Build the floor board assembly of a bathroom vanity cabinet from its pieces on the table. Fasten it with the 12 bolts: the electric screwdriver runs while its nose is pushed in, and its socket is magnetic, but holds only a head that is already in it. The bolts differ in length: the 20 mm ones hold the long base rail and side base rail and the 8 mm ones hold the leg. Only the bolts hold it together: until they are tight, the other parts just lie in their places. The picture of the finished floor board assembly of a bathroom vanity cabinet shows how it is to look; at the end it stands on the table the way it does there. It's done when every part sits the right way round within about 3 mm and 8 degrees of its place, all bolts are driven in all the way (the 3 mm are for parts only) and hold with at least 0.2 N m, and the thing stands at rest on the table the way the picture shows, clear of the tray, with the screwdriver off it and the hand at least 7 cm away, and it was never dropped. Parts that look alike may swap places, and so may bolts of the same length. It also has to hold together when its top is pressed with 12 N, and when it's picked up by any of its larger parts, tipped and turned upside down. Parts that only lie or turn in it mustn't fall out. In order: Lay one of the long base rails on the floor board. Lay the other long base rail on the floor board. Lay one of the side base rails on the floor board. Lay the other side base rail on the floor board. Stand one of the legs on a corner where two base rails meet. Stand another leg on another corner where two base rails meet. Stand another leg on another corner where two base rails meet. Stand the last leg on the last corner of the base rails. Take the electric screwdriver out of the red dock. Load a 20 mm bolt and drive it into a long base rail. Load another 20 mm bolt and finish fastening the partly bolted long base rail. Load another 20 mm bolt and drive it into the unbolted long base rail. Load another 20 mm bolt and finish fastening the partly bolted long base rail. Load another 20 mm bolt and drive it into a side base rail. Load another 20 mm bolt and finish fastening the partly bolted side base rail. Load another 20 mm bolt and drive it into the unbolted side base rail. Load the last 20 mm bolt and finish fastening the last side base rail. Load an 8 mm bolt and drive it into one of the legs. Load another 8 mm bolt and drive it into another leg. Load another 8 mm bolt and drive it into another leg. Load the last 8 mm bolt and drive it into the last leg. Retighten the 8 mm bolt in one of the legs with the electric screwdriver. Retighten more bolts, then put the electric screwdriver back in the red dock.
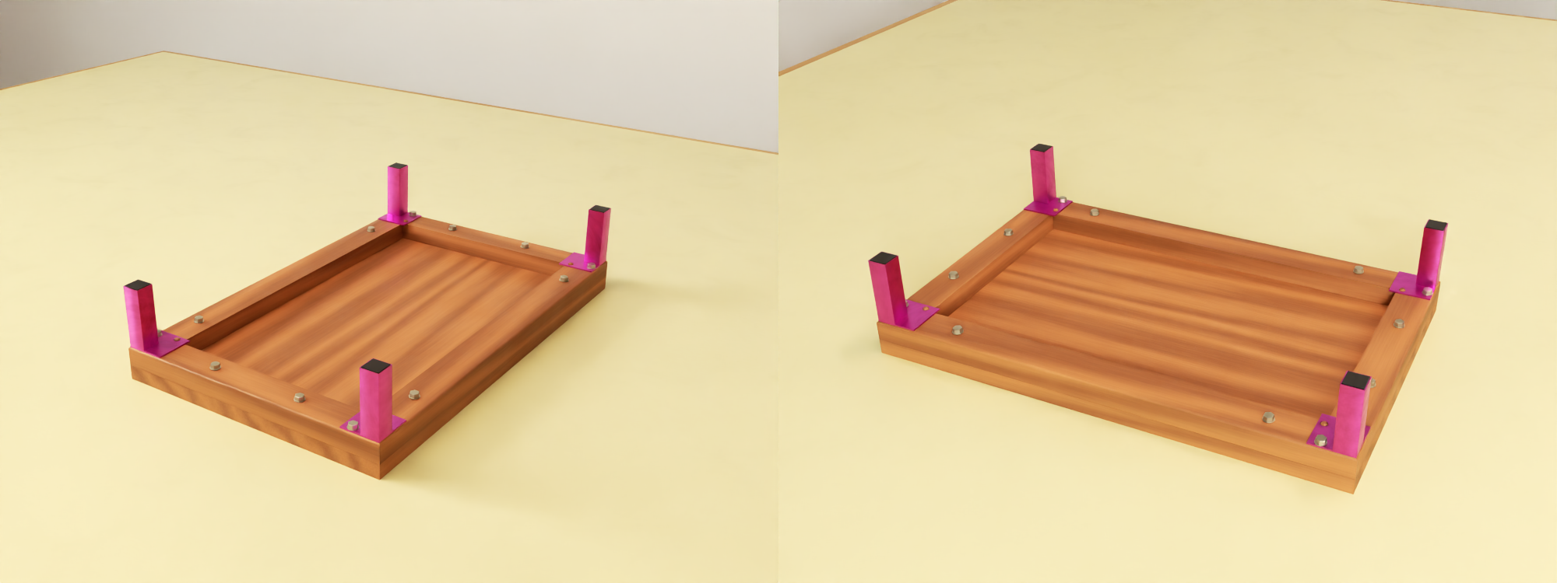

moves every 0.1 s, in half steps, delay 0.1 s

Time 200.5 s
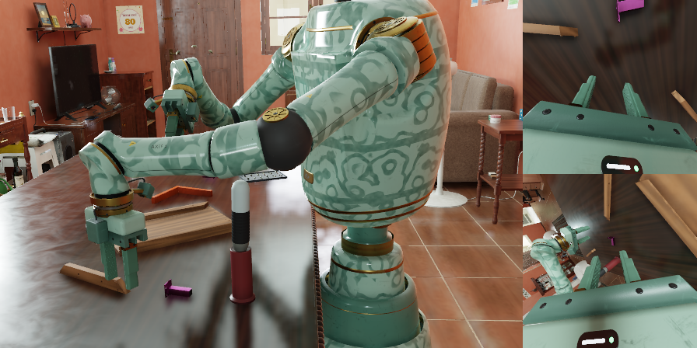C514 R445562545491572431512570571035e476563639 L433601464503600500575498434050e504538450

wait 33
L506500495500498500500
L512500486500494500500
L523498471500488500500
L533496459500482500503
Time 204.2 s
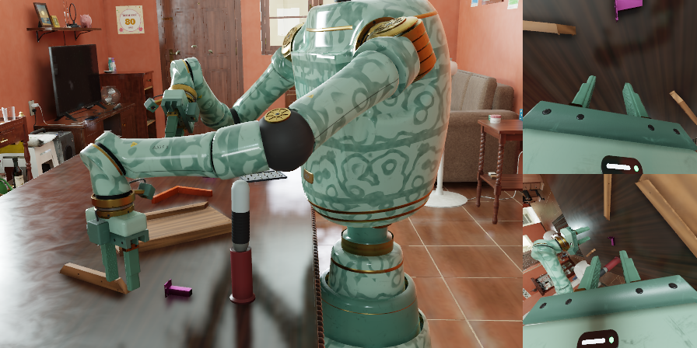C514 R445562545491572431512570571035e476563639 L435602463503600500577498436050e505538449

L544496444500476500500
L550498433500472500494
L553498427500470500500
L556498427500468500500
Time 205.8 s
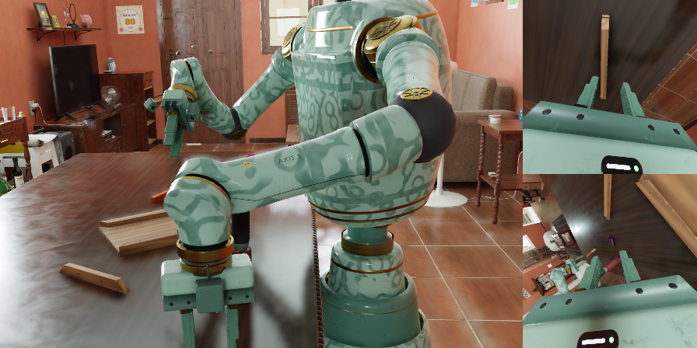C514 R445562545491572431512570571035e476563639 L480600403501600503598499519041e548529422

L531498460499484499500
L520500474499490499503
L509500486
L504498496499498501496
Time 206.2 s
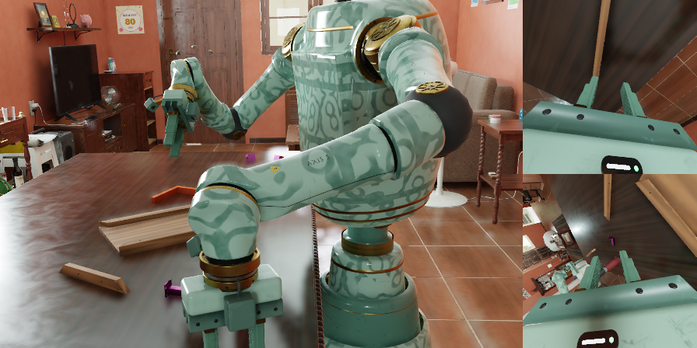C514 R445562545491572431512570571035e476563639 L487600394501600502595498532044e552527422

hold
L501500501500500500500
hold
hold
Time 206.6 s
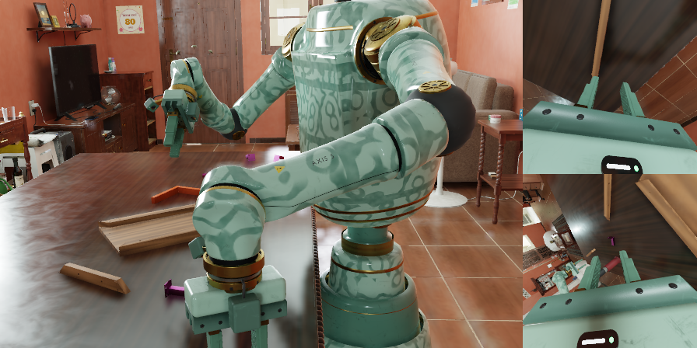C514 R445562545491572431512570571035e476563639 L488600393500600502595499533040e552527421

hold
hold
hold
hold
hold
L500498500
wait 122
L493504504
L481510509500500500503
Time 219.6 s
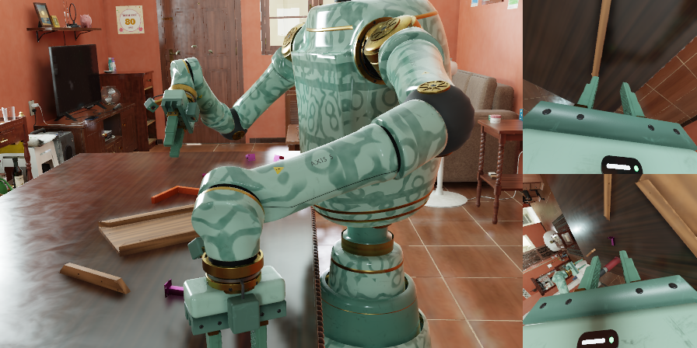C514 R445562545491572431512570571035e476563639 L488600393501600502595499533040e552527422

L467520514
L455532516500500500488
L460542515e453522516
L476548509499500501495
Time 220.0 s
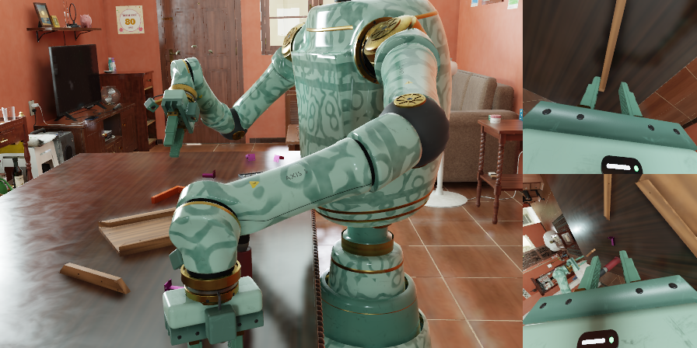C514 R445562545491572431512570571035e476563639 L480606397501600503595498532031e545531424

L491546502499500501500
L500542500
L501532499
L500522500
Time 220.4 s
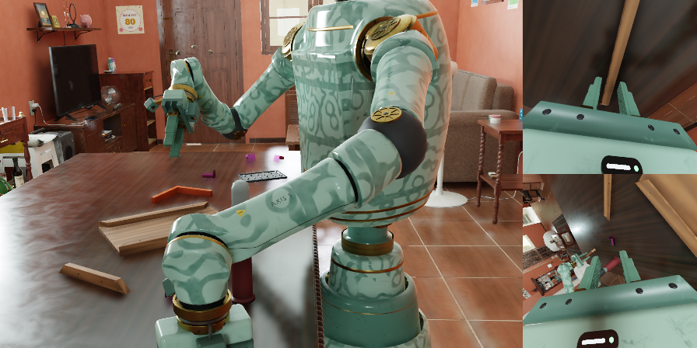C514 R445562545491572431512570571035e476563639 L478616397501600502595499532030e539536427

L501510501
hold
L501500499
L500500500500500500470
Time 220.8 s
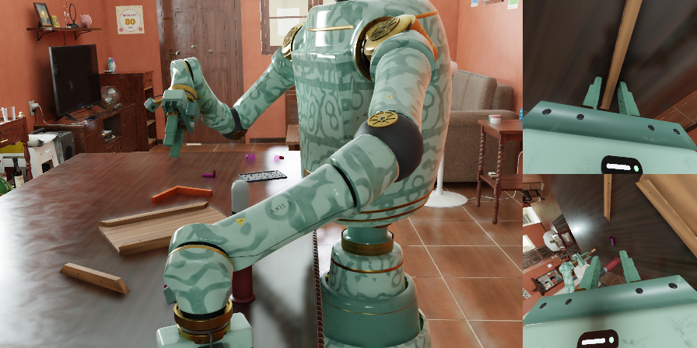C514 R445562545491572431512570571035e476563639 L478618397500600502595499532030e539537427

hold
hold
hold
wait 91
L501496501
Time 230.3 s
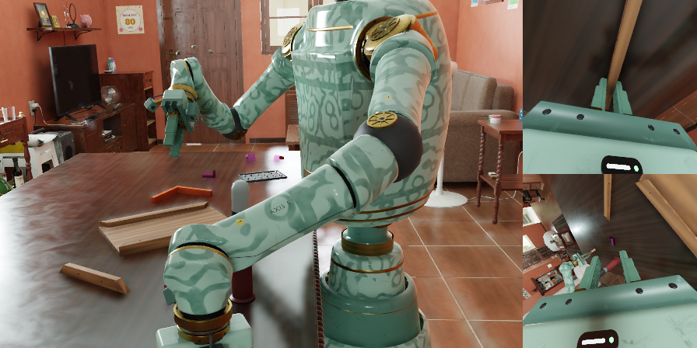C514 R445562545491572431512570571035e476563639 L478618397500600502595499532013e538537428

R501498499500496500500 L501488501
R504500496500492500506 L500478500
R506500495500490500500 L500466503
R506500492500486500500 L498458513501504501500
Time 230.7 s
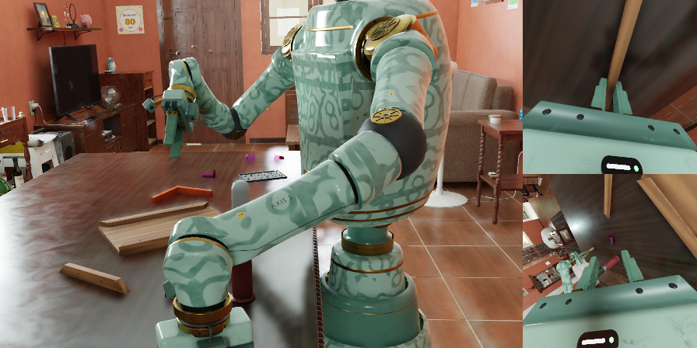C514 R446562544493572431510570571041e475563639 L478615397500600502595499532013e539536427

R508500490500480500500 L492454527504510504500
R510502488500476500503 L485456546505516509500
R512502486500474500500 L477462567508524512500
R513504488500472500503 L471470581509528513500
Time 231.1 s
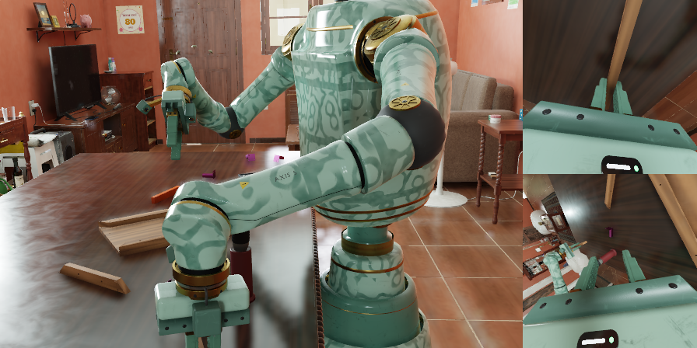C514 R447562542504572430499570572044e474562637 L475605405496600504597503524013e544532424

R512504489499474499500 L468474589509532516500
R508502490499478499500 L469476593509532516500
R508502490500482500500 L469476596509534516500
R507502493500486500503 L469476599511534517500
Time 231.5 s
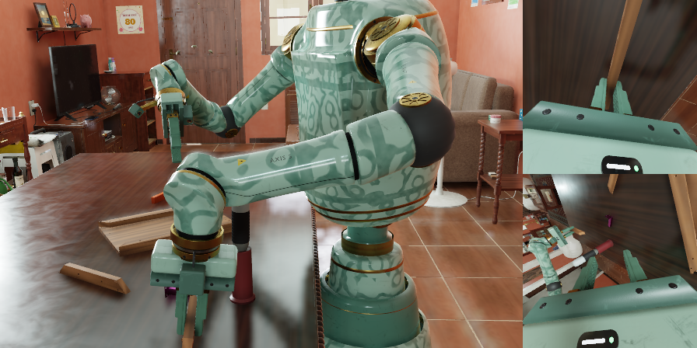C514 R450563539517571432486570570047e471560634 L468600424487598513599513501013e547531423

R504500496500492500500 L469474599511534517500
R503500497500496500500 L472474596511532517500e489502502
L473474595509532516500
L473472595509532516500
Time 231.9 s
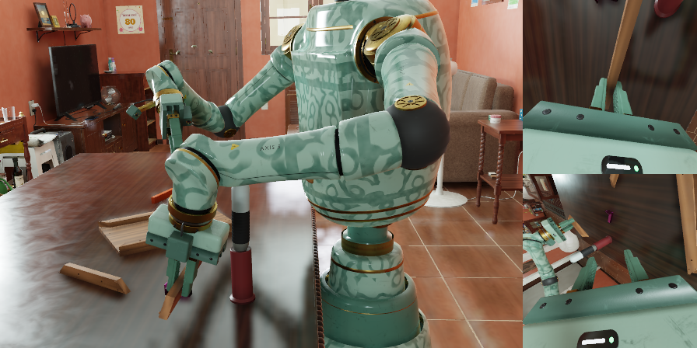C514 R451563538521571433482570569050e470560632 L462595445479595524594527477013e546532424

L474474597511534517500
L473476595511534517500
L473476595509532516500
L473474598509532516500
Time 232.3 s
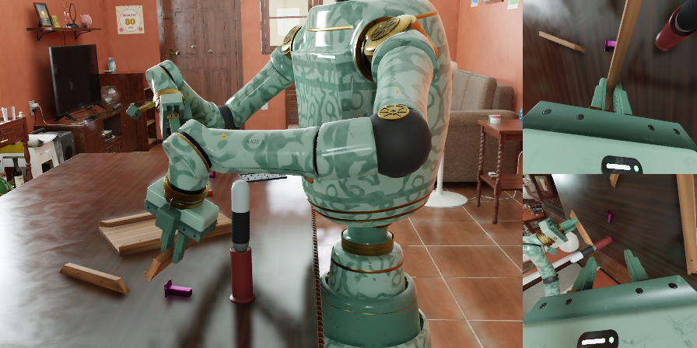C514 R451563538521571433482570569050e470560632 L455589466475590536581540457013e541535426

L473472601509532516500
L474470602511532517500
L474470602511532517500
L474472599509534519500
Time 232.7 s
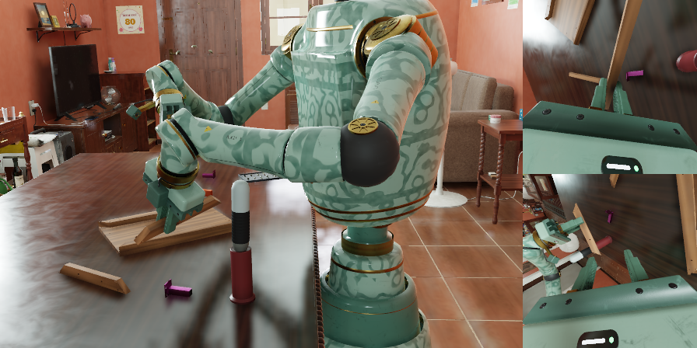C514 R451563538521571433482570569050e470560632 L449583488475584549563552443013e532540431

L473474598508532517500
L472474596509532516500
L473474595509532516500
L476474587509530516500
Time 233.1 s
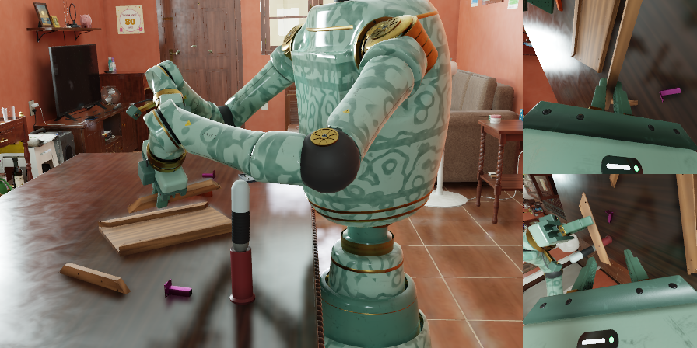C514 R451563538521571433482570569050e470560632 L443578510478577560540563433013e520544440

L480478578508526515500
L485482560507520510500
L491488541504514507500
L496494522503508506500
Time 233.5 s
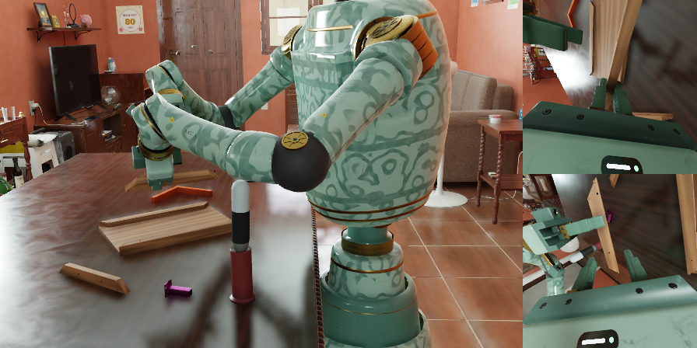C514 R450563538521571433482570569050e470560632 L439574525483572567522569431013e511546449

hold
L501498501
hold
hold
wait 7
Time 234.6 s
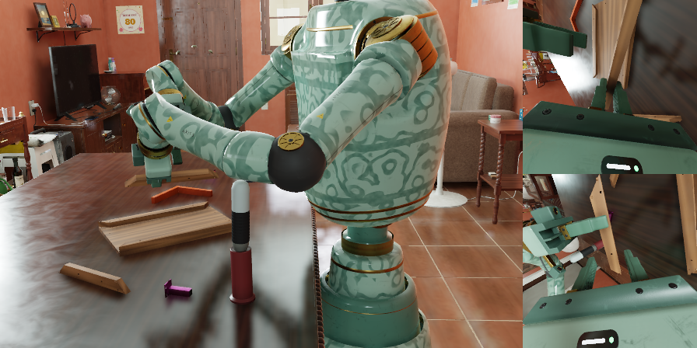C514 R451563538521571433482570569050e470560632 L438573527483571568519570431013e509547451

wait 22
R501500499500500500497
R502508493
R504518483501500501494e508516482
R508528473
R510532469
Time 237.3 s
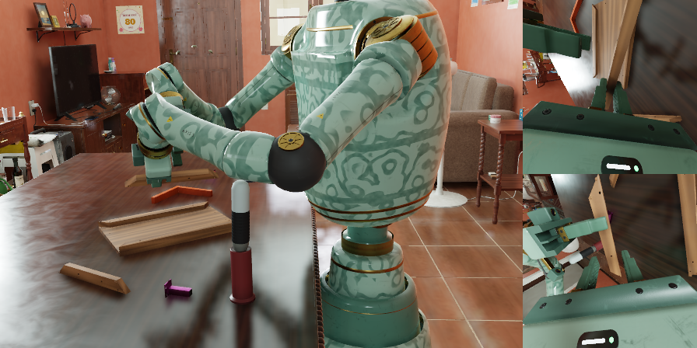C514 R451565536521571433482570569041e471561630 L438573527483571568519570431013e509547451

R508530471
R507524478
R505514485
R505508490499500501503
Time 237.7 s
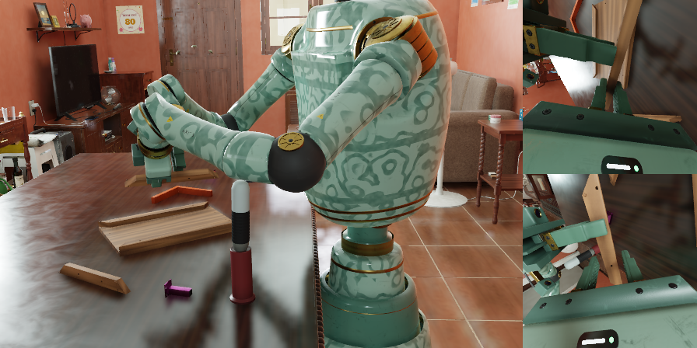C514 R452572530521572433481570569041e473565625 L438573527483571568519570431013e509547451

hold
R501500499
hold
R500500500500500500460
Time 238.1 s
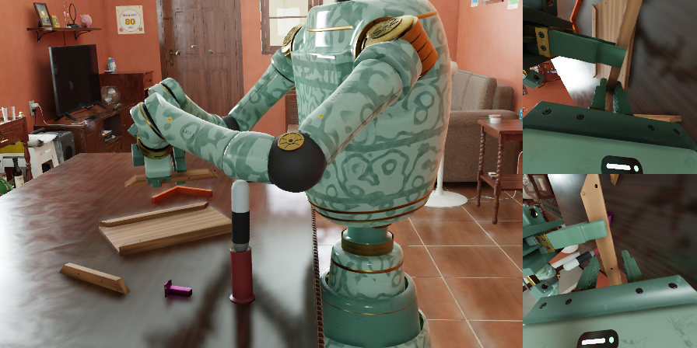C514 R453573529521571433481570569043e474566624 L438573527483571568519570431013e509547451

R501500501500500500460
R501498501500500500460
R501498501500500500490
R500498500500500500490
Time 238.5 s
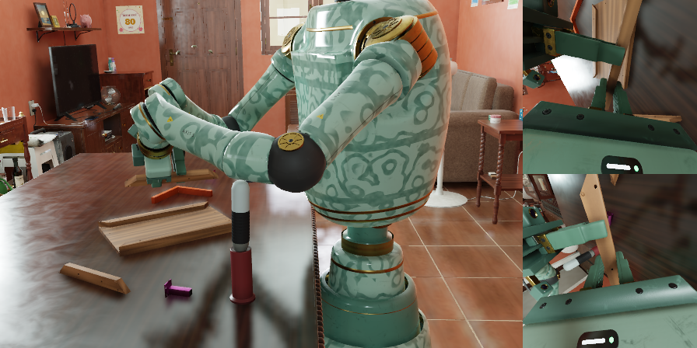C514 R453573529521571433481570569023e474566624 L438573527483571568519570431013e509547451

R500500500500500500490
hold
hold
R501498501
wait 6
L501500499500500500522
hold
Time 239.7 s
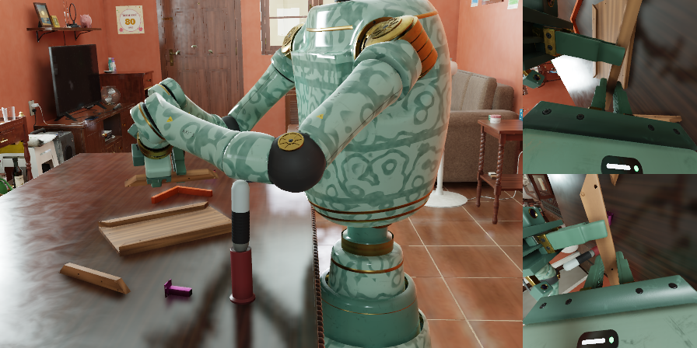C514 R453573529521571433481570569023e474566624 L438573527483571568519570431016e509547451

hold
L501498501
L503494497
L506484486
L511468471
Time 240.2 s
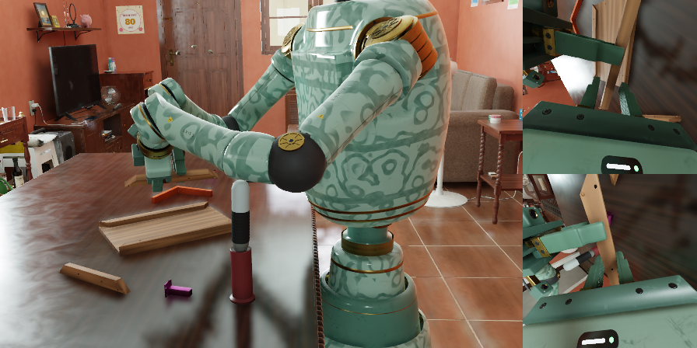C514 R453573529521571433481570569023e474566624 L439573527483571568519570431035e509547450

L515452454
L515448448
L512458459
L508476476
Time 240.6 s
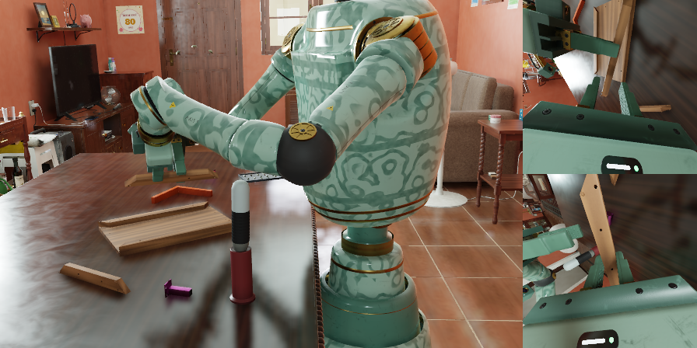C514 R453573529521571433481570569023e474566624 L442563517483571568519570431035e513541443

L503488489
hold
hold
hold
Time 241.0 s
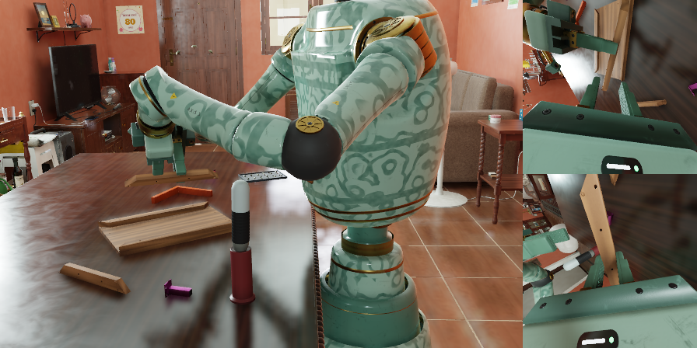C514 R453573529521571433481570569023e474566624 L442561515483571568519570431035e514540442

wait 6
R501502504503504500500
R502506511506508497500
R503512524510516496500
R504518534514524495500
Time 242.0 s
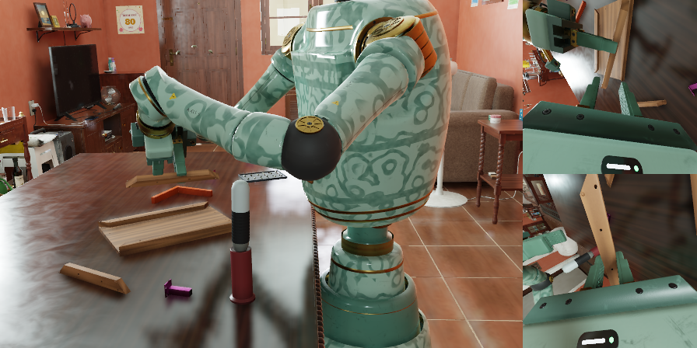C514 R453574531519573434485568572023e474566625 L442561515483571568519570431035e514540442

R505524547519532491500e511502536
R506530557523538490500
R509536563526540490500
R510536564526540490500
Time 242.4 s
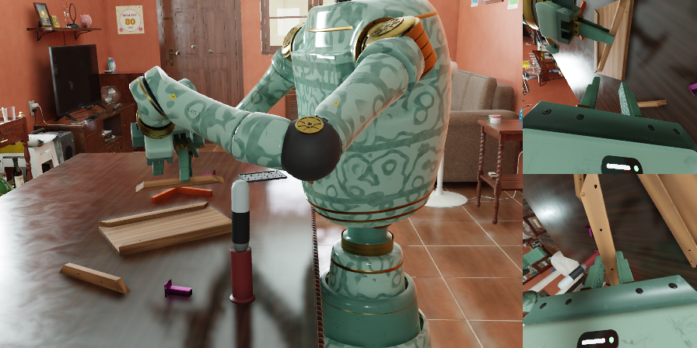C514 R454580541508582443509556582023e476566633 L442561515483571568519570431035e514540442

R508536565527542488500
R509536563527542488500
R509536563527542488500e504488529
R510536564527542488500
